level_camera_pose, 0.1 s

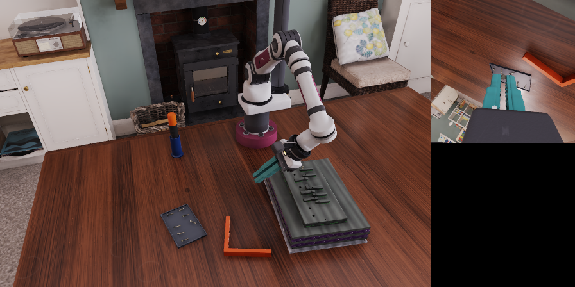R 89 684 764, -63 76 16, 25 39 -89, 6. Camera 1604, -3 59 81, 100 5 0
R522671441437576516525539411006

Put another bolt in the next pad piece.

R534670446460588526532540414000
